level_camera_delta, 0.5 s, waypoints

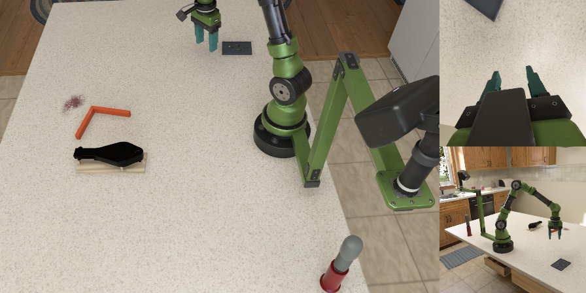R -44 773 1104, 0 100 -1, 69 0 -72, 56. Camera 891, 0 77 64, 100 0 0

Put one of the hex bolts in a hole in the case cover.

R559550608501569500500
